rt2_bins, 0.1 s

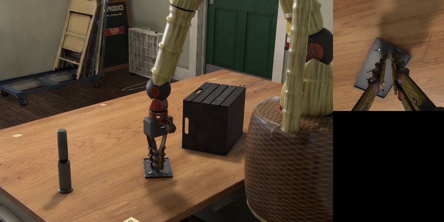R 445 236 34, 0 0 -100, 15 99 0, 12. Base. Camera -644 1264 778, 67 -66 -34, -70 -72 1

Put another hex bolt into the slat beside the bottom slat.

0 128 128 126 128 128 128 233 128 128 128
